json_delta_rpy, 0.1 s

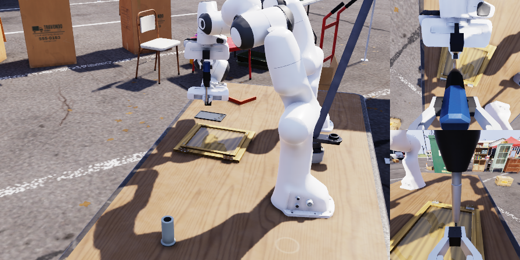R 504 -120 168, -16 98 -14, 99 16 0, 0. L 501 -99 344, 0 1 -100, -98 -18 0, 32. Camera 34 1705 901, 25 -87 -43, -96 -28 0

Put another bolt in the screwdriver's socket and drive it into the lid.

{"right": {"position": {"x": 0.7, "y": -5.0, "z": 0.5}}, "left": {"grip": 0.00}}
